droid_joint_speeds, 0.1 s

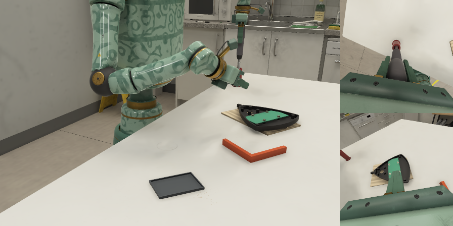R joints 11 24 -12 113 84 -74 160, 469 -116 164, 44 75 -50, 86 -50 0, 0. L joints 66 105 -74 134 113 -89 71, 271 433 222, 0 -1 -100, 25 -97 1, 34. Torso joints 353. Base. Camera 777 -1150 455, -46 82 -34, 87 49 0

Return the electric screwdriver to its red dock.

[0.00, 0.00, 0.00, 0.00, 0.01, 0.00, 0.00, 1.00, -0.14, -0.12, -0.24, -0.06, -0.42, 0.35, -0.03, 0.78, -0.001, 0.000, 0.000, 0.00]
